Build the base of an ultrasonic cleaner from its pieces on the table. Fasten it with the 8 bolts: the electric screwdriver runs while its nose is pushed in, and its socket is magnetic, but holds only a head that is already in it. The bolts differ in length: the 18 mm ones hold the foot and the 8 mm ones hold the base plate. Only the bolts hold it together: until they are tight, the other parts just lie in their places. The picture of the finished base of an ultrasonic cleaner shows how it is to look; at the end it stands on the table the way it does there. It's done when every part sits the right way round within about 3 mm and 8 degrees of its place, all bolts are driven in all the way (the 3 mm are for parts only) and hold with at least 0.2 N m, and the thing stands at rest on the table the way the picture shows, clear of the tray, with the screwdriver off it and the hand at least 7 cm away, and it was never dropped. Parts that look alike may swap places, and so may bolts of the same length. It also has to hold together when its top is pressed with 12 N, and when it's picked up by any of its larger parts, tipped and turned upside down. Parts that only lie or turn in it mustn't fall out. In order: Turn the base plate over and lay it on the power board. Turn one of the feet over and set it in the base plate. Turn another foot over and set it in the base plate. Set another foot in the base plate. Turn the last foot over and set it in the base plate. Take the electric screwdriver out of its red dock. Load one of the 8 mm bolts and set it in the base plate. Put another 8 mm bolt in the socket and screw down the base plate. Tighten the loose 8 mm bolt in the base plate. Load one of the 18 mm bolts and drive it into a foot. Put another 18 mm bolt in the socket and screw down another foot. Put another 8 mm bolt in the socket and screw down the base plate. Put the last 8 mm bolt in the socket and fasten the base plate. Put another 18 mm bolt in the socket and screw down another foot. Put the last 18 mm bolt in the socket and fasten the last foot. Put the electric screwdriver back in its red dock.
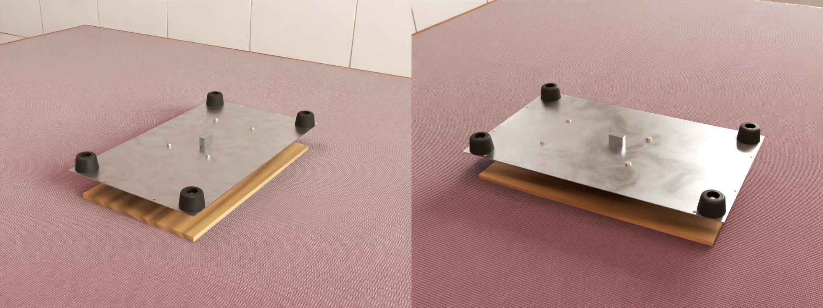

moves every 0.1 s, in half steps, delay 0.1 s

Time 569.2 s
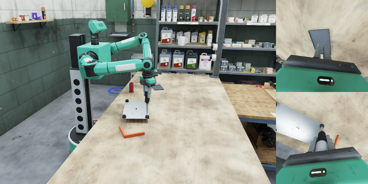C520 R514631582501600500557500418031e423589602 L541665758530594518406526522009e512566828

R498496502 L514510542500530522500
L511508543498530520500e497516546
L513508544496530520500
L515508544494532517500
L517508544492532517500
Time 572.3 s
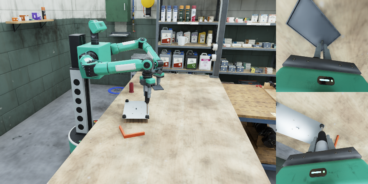C520 R514631582501600500557500418031e422589602 L551676780499600500431500572009e509581855

hold
hold
hold
hold
hold
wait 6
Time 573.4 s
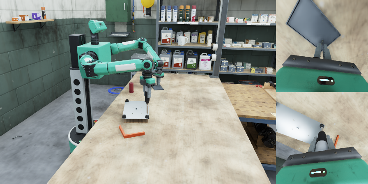C520 R514631582501600500557500418031e422589602 L551676780499600500431500572009e509581855

hold
hold
hold
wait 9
R498496504
R500498504
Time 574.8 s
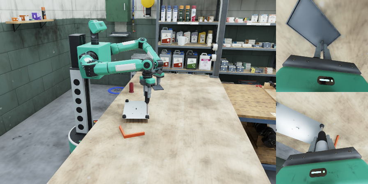C520 R514631582501600500557500418031e422589602 L551676780499600500431500572009e509581855

R500500504
R498500504
R498500504
hold
R500496504
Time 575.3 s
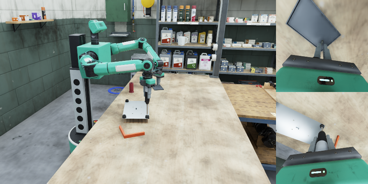C520 R514632582501600500557500418031e422589602 L551676780499600500431500572009e509581855

hold
hold
hold
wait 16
R498496502
R498498502
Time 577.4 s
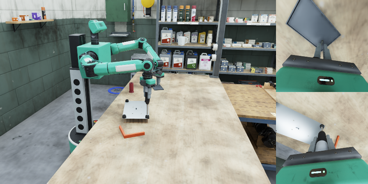C520 R514632583501600500557500418031e422589602 L551676780499600500431500572009e509581855

R498500504
R498502504
R498502502
R498504502
R498504502
